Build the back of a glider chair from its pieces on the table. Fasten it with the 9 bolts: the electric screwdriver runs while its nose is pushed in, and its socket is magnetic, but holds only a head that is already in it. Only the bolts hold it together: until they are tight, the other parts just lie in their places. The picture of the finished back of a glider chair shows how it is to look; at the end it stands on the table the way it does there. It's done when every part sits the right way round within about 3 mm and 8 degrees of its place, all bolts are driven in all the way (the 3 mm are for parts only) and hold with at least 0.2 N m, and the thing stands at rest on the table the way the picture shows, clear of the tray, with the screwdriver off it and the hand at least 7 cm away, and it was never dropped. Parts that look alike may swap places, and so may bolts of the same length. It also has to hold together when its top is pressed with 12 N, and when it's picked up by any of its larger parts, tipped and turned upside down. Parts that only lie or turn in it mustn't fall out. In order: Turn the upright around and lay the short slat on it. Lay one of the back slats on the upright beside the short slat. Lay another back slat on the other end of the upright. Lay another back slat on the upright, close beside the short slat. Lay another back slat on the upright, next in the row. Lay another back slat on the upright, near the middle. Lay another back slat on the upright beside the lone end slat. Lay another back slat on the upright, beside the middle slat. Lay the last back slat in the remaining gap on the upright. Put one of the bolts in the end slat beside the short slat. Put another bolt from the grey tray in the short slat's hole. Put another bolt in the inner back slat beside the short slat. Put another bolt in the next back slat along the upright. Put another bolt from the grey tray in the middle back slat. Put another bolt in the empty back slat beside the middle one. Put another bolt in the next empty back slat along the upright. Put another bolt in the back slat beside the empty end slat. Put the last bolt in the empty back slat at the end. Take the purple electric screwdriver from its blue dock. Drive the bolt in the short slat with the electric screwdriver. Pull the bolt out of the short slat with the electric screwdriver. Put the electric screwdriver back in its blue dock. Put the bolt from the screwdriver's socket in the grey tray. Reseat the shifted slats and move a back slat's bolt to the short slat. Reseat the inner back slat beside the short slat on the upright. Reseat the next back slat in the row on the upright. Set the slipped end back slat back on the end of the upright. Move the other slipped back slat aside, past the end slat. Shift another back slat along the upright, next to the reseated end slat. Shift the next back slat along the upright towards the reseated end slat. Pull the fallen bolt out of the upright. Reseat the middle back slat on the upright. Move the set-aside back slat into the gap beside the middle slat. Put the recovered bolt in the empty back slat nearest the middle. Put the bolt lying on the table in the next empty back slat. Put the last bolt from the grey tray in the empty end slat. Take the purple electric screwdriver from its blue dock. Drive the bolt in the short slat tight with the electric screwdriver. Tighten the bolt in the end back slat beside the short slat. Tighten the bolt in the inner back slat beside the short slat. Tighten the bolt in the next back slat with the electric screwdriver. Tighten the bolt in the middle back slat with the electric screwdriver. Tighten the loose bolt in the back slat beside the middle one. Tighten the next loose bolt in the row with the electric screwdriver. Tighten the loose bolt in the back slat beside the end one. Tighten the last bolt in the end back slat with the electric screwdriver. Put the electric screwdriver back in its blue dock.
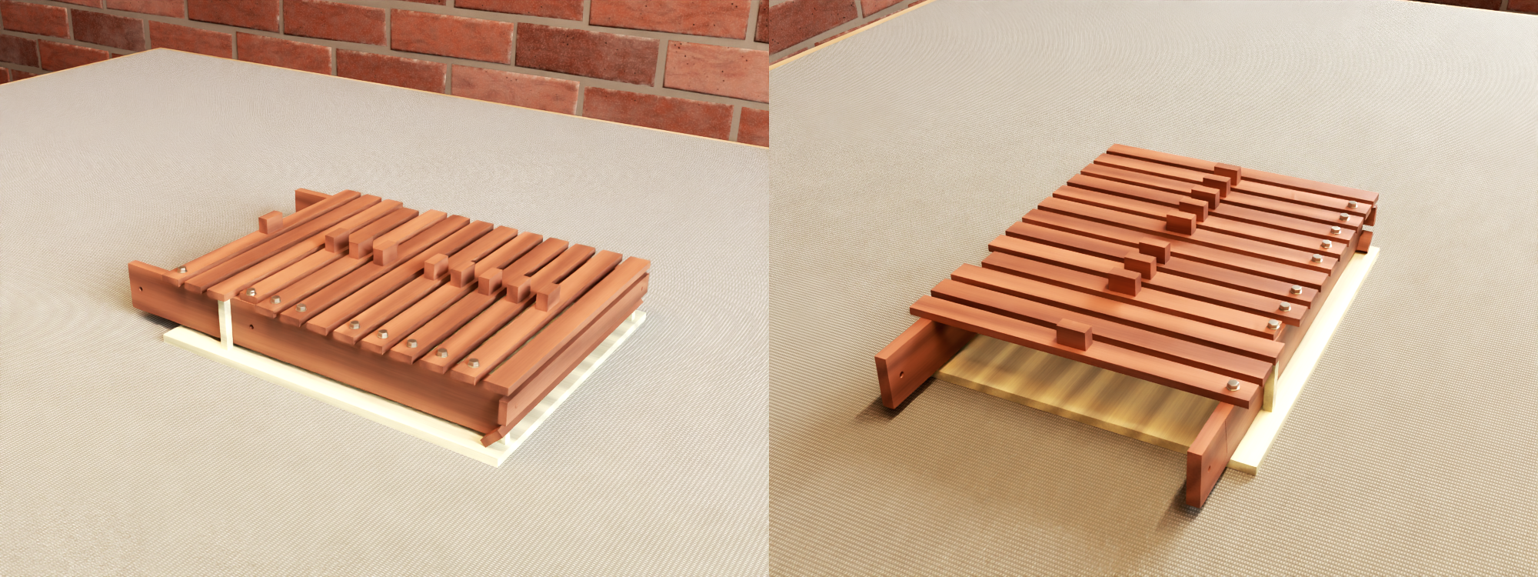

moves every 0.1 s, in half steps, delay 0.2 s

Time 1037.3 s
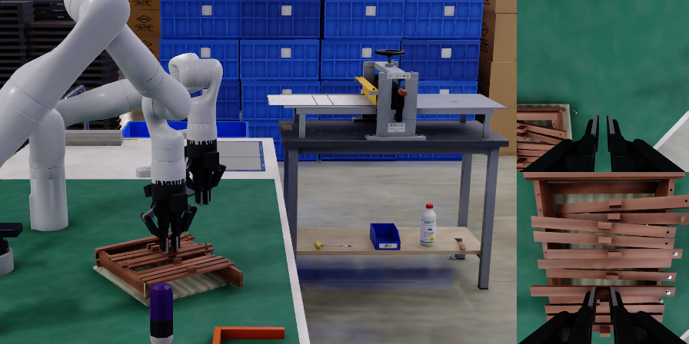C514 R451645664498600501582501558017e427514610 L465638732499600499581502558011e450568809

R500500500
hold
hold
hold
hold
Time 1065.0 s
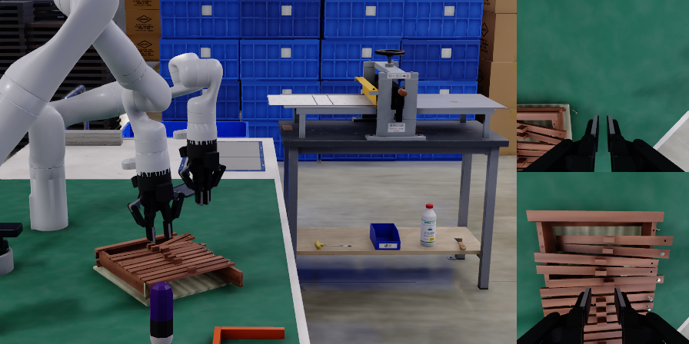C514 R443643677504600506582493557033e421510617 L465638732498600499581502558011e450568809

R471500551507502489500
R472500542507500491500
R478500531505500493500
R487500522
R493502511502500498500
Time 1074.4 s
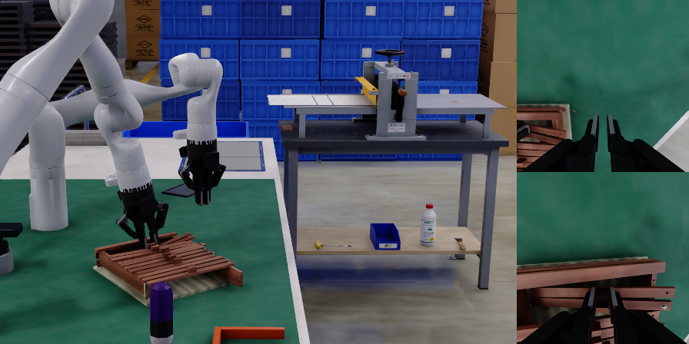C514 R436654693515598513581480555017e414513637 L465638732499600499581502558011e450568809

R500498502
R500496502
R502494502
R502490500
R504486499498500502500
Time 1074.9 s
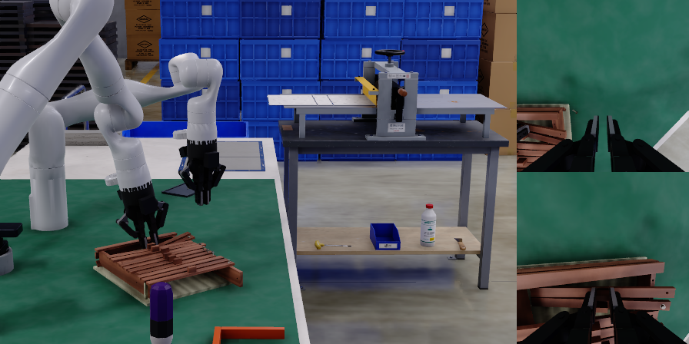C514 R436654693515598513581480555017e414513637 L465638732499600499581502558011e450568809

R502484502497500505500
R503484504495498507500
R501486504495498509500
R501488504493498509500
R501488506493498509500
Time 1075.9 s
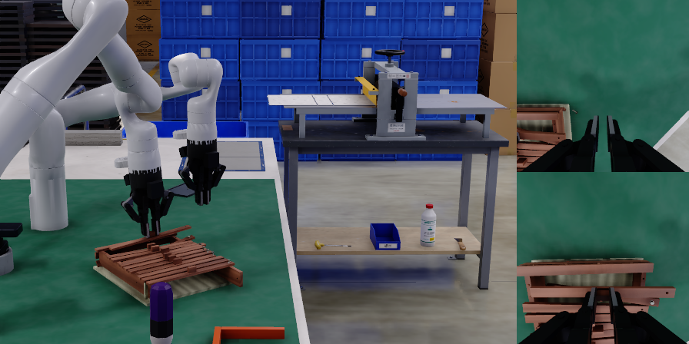C514 R436646695502600504582496558017e421516633 L465638732499600499581502558011e450568809

R481498497497498505500
R479500497499500504500
R481502497
R487502496
R492502497
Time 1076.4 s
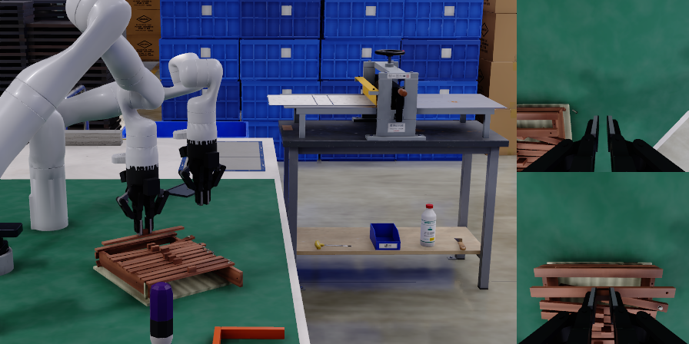C514 R432645695497600501581502558017e423517633 L465638732499600499581502558011e450568809

hold
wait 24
R500502500
R500510498500500498500
R497518496
R498520498
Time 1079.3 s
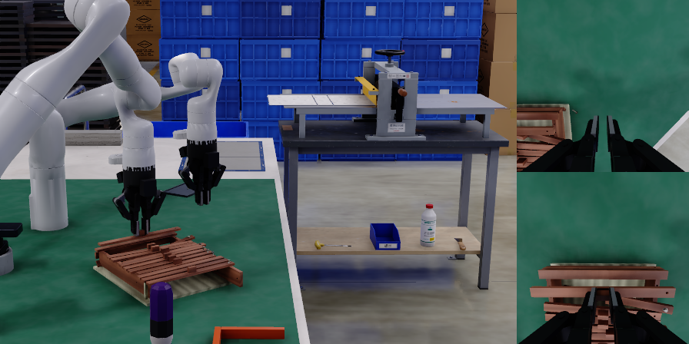C514 R430645694497600501581502558017e422517633 L465638732499600499581502558011e450568809

R500514500
R500510500
R500506500
R500504500
R502504500
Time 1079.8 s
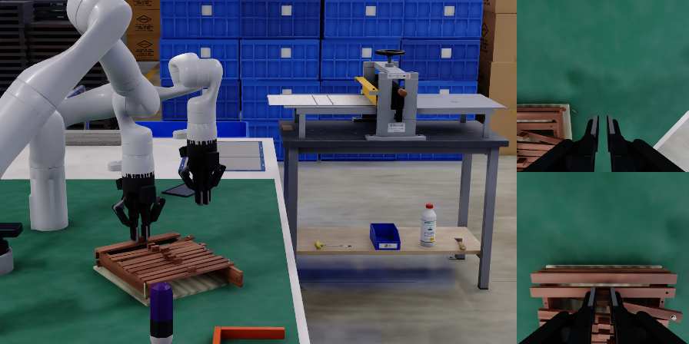C514 R430649694497600501581501558017e423518635 L465638732499600499581502558011e450568809

hold
R504502501
hold
R504502501
hold
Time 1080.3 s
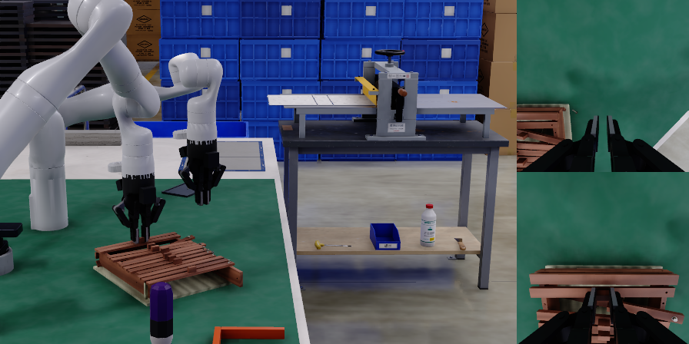C514 R430650694497600501581502558017e423519635 L465638732499600499581502558011e450568809

R502502500
hold
R500502498
hold
hold
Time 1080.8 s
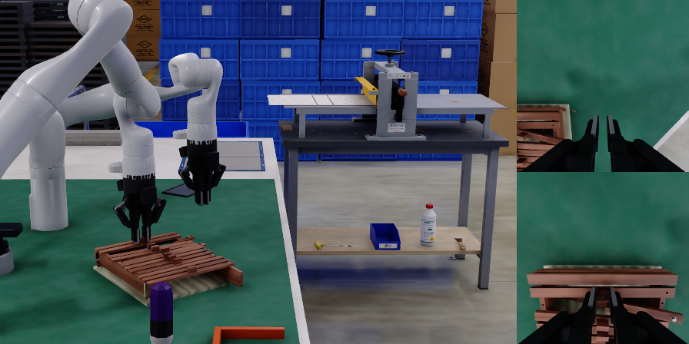C514 R431650694498600501581501558017e423519635 L465638732499600499581502558011e450568809

hold
hold
hold
hold
hold
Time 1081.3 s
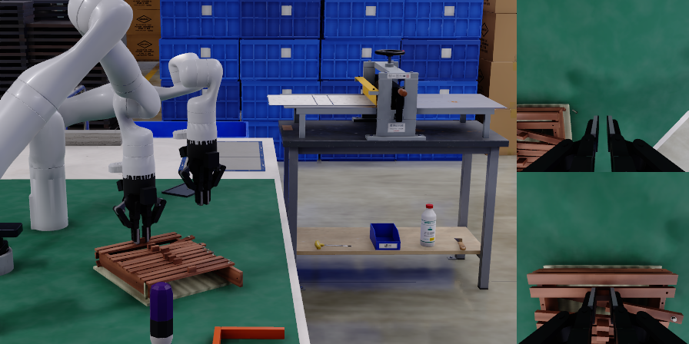C514 R431650694498600501581501558017e423519635 L465638732499600499581502558011e450568809

hold
hold
hold
hold
hold
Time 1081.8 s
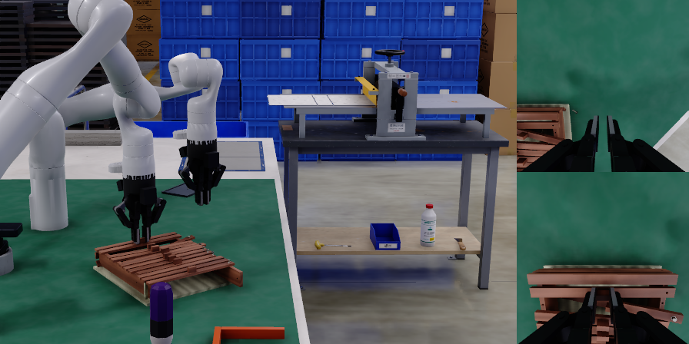C514 R431650694498600501581501558017e423519635 L465638732499600499581502558011e450568809

hold
hold
hold
hold
hold
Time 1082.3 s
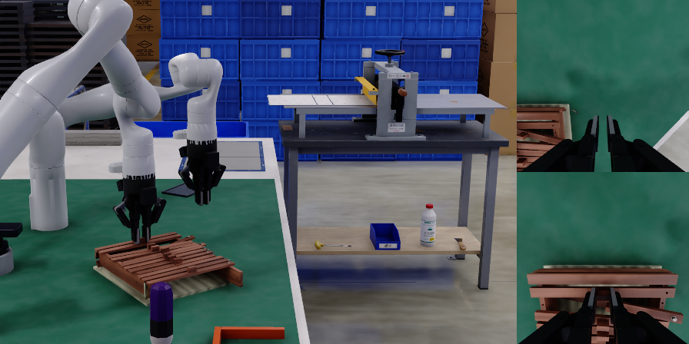C514 R431650694498600501581501558017e423519635 L465638732499600499581502558011e450568809

hold
hold
hold
hold
hold
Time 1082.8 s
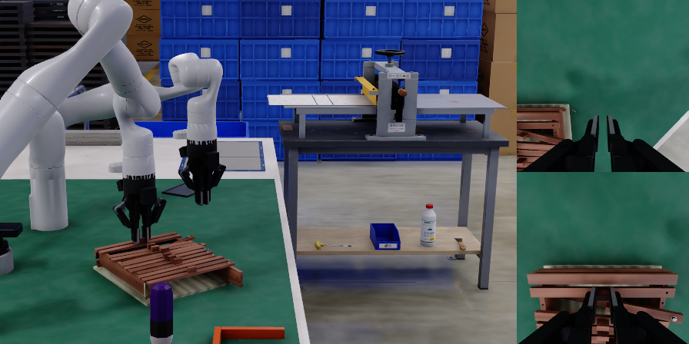C514 R431650694498600501581501558017e423519635 L465638732499600499581502558011e450568809

hold
hold
hold
hold
hold
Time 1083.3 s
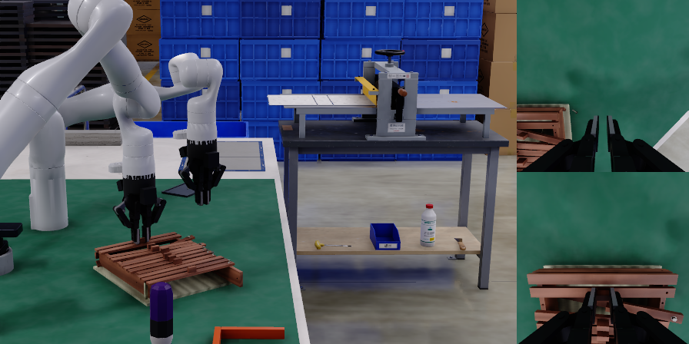C514 R431650694498600501581501558017e423519635 L465638732499600499581502558011e450568809

hold
hold
hold
hold
hold
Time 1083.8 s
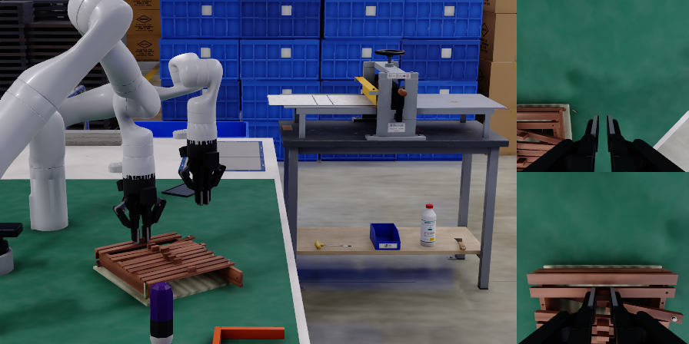C514 R431650694498600501581501558017e423519635 L465638732499600499581502558011e450568809

hold
hold
hold
hold
hold
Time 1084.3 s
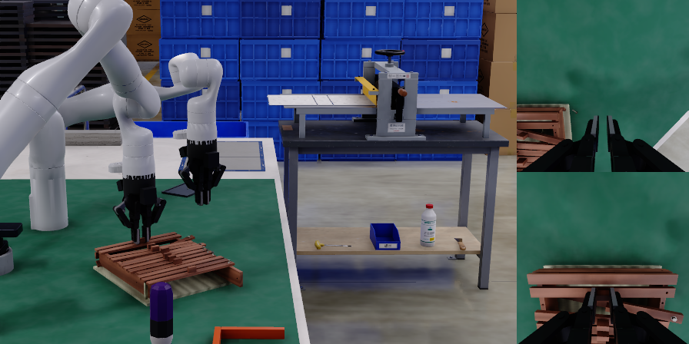C514 R431650694498600501581501558017e423519635 L465638732499600499581502558011e450568809

hold
hold
hold
hold
hold
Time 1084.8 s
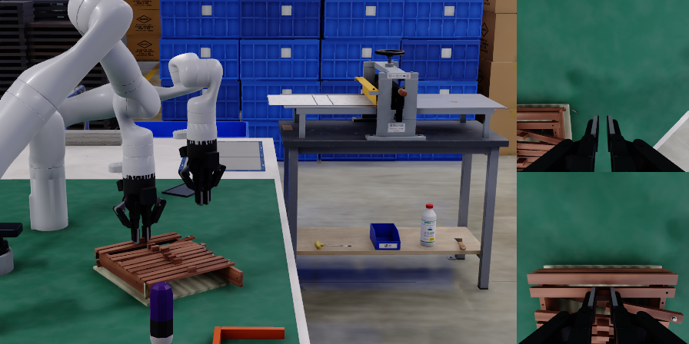C514 R431650694498600501581501558017e423519635 L465638732499600499581502558011e450568809

hold
hold
hold
hold
hold
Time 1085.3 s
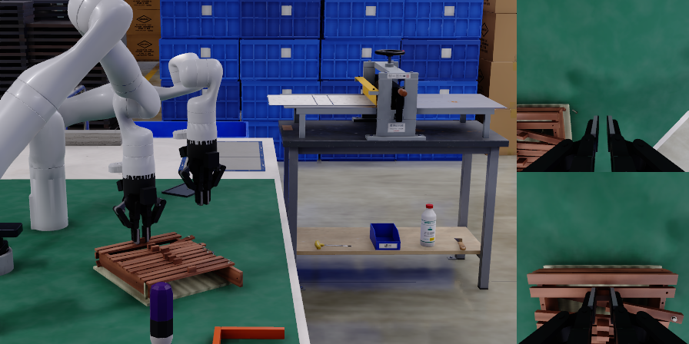C514 R431650694498600501581501558017e423519635 L465638732499600499581502558011e450568809

hold
hold
hold
hold
hold
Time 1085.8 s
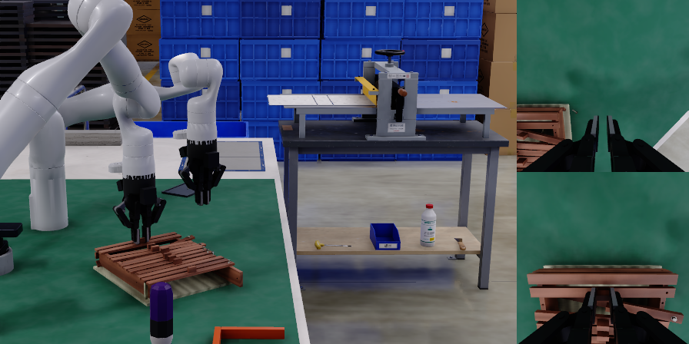C514 R431650694498600501581501558017e423519635 L465638732499600499581502558011e450568809

hold
hold
hold
hold
hold
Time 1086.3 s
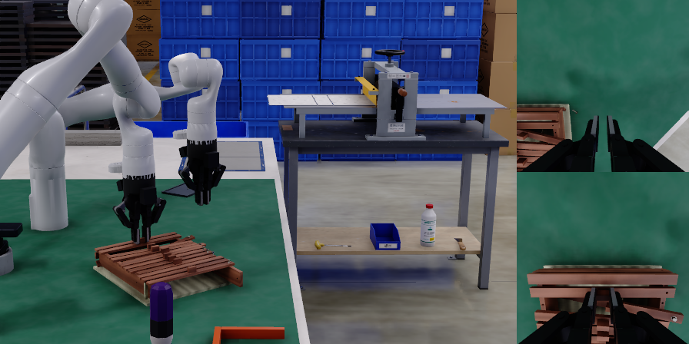C514 R431650694498600501581501558017e423519635 L465638732499600499581502558011e450568809

hold
hold
hold
hold
hold
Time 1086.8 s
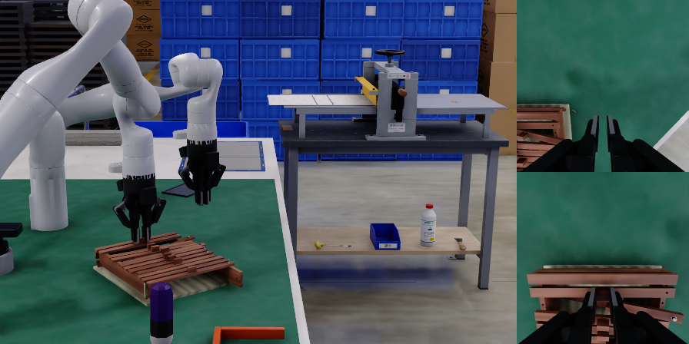C514 R431650694498600501581501558017e423519635 L465638732499600499581502558011e450568809

hold
hold
hold
hold
hold
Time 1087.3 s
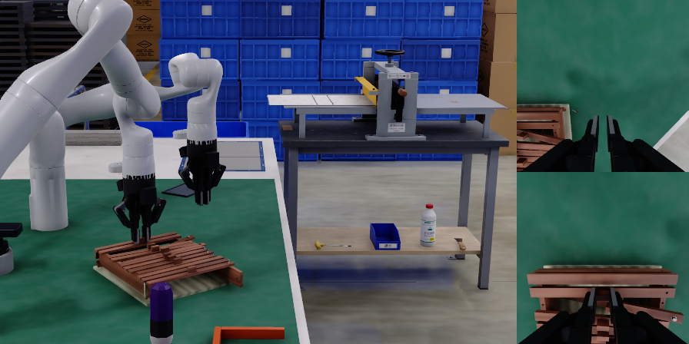C514 R431650694498600501581501558017e423519635 L465638732499600499581502558011e450568809

hold
hold
hold
R500502500500500500514
R500502500500500500511
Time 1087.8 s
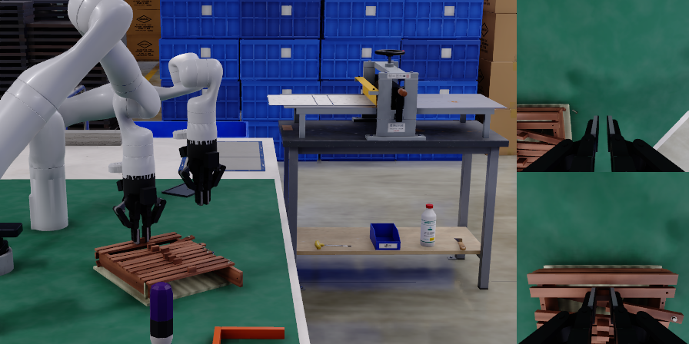C514 R431650694498600501581501558017e423519635 L465638732499600499581502558011e450568809

hold
hold
R500498502
hold
R500492502
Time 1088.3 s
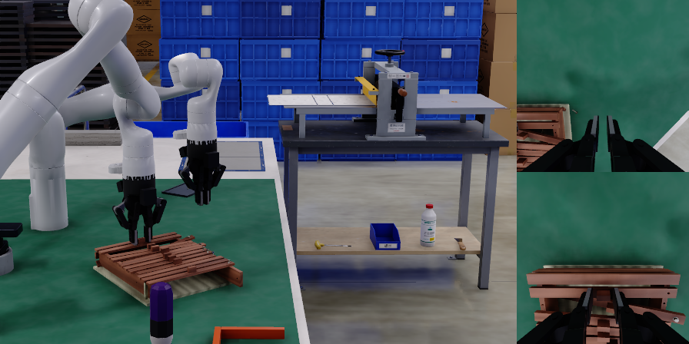C514 R431651694498600501581502558028e423519635 L465638732499600499581502558011e450568809

R500478500
R504464497503502495505
R513464490508504487500
R518476481514508482500
R523488475513508480497
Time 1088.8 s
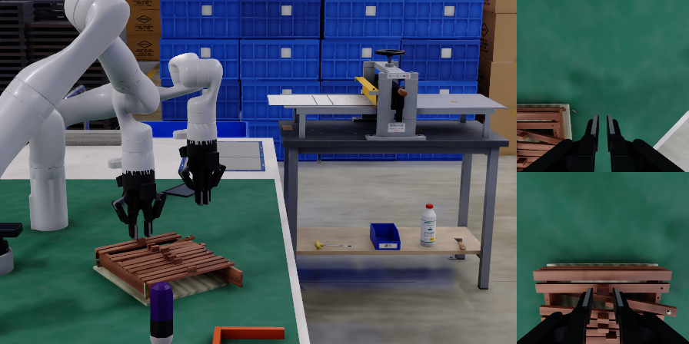C514 R431646694499600502582500558028e421516633 L465638732499600499581502558011e450568809

R521494477512506482500
R510498486509504489500
R505498491
hold
hold
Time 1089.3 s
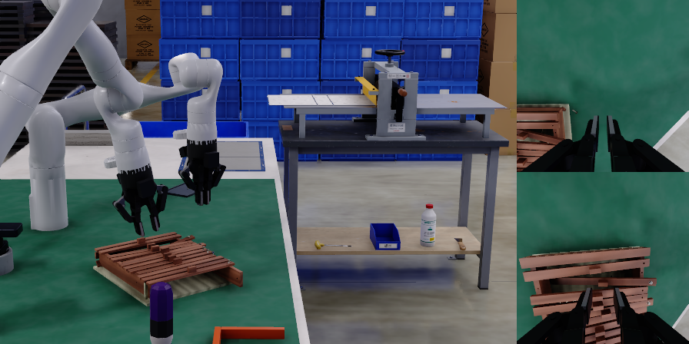C514 R435643689514598511583482552030e411507628 L465638732499600499581502558011e450568809

hold
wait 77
R500502500
R502512502
R505526503
R507534505
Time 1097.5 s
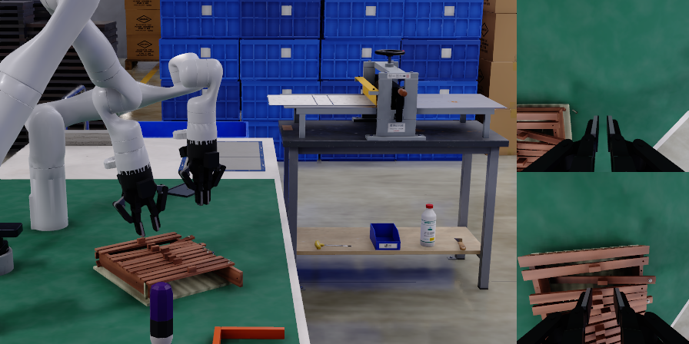C514 R436643688515598512583481552030e411507627 L465638732499600499581502558011e450568809

R505536507500498500500
R505534503
R506530503
R505520503
R500512502
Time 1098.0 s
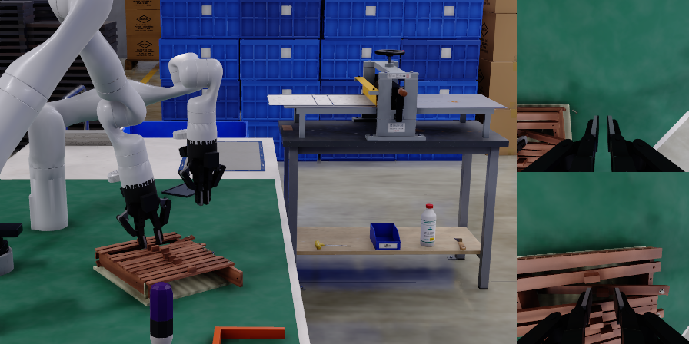C514 R437651689514598512583482552030e415511633 L465638732499600499581502558011e450568809

hold
R500502498
hold
R502498500500500500482
hold
hold
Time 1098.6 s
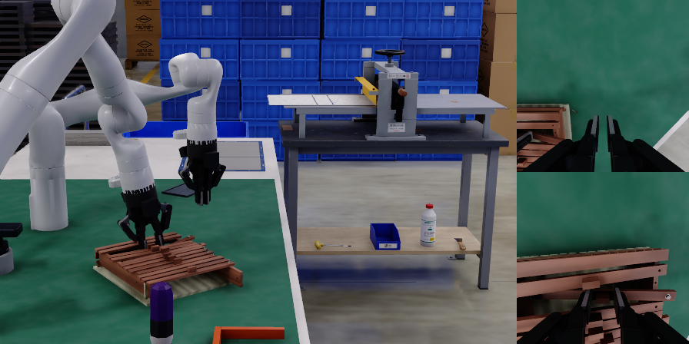C514 R438654690514598512583482553030e415513635 L465638732499600499581502558011e450568809

hold
hold
R500500500500500500494
hold
hold
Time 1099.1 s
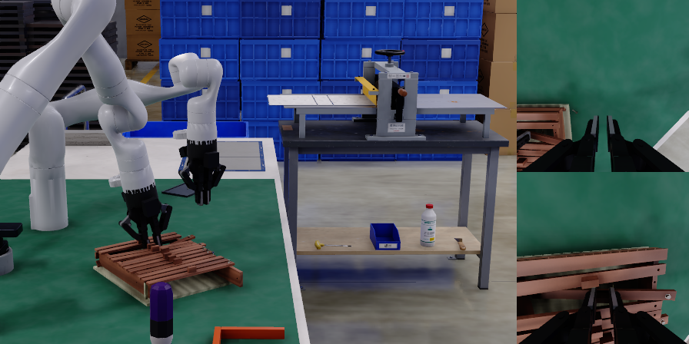C514 R438654690514598512583482553017e416513635 L465638732499600499581502558011e450568809

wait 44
R498496502
R499494504
R501492504
R501490504
R501486506498498502500
R501484508497498505500
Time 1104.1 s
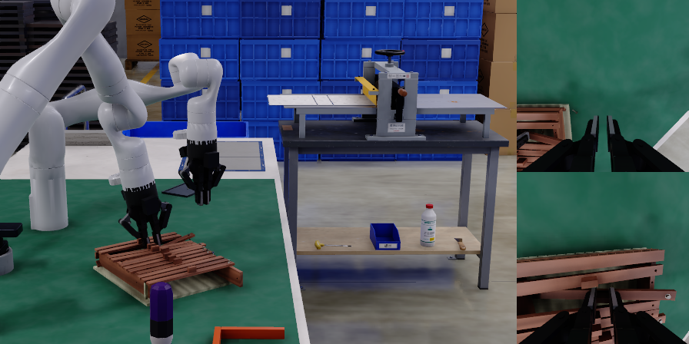C514 R438653690514598512583482552017e415513635 L465638732499600499581502558011e450568809

R501484506493498509500
R501486504493496511500
R501486504493496511500
R501486504493496509500
R501484506493496511500
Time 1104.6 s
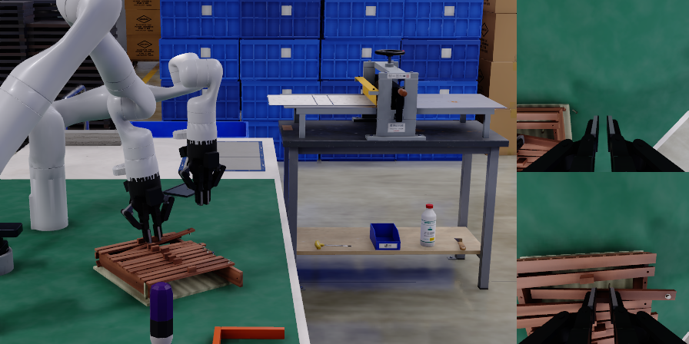C514 R438649692508599508583489555017e419514632 L465638732499600499581502558011e450568809

R501486506493498511500
R499486506493498509500
R491488509495496507500
R488492512495496507500
R482496519
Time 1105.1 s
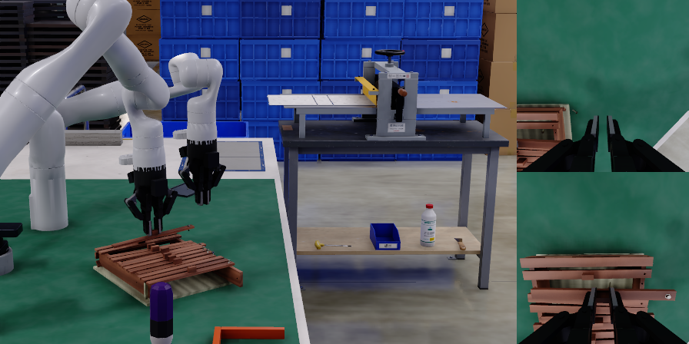C514 R438644693499600502581499558017e423517631 L465638732499600499581502558011e450568809

R479500525
R478502527
R481502525
R485504520
R488508514
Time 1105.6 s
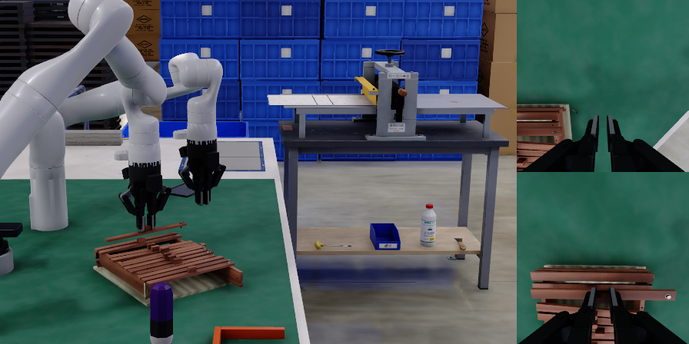C514 R433644699497600500581502559017e423519635 L465638732499600499581502558011e450568809

R493510509
R499508504
R500506500
hold
hold
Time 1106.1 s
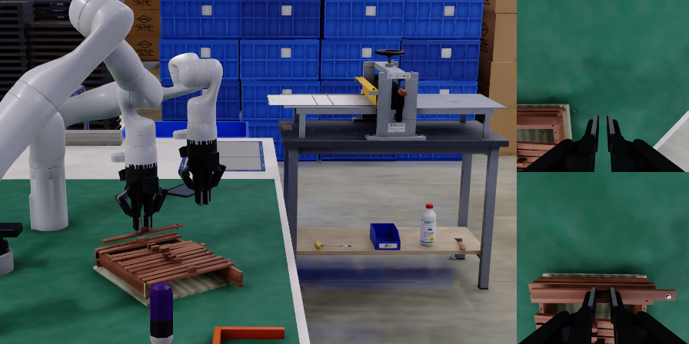C514 R431646702497600501581502559017e423520639 L465638732499600499581502558011e450568809

hold
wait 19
R500506502498502502500
R502512502
R502514500
R500510500
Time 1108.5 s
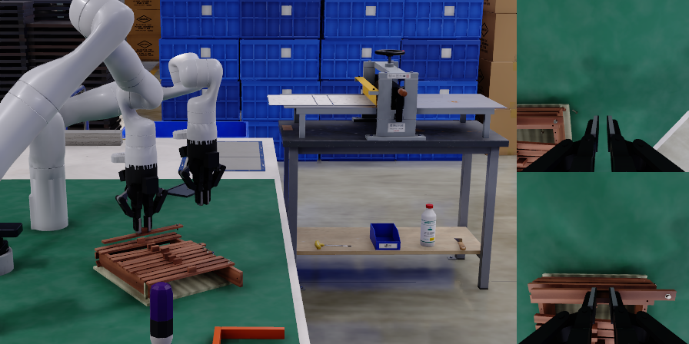C514 R431646702496600500581503559017e423521639 L465638732499600499581502558011e450568809

R500508498
hold
R500502500
hold
hold
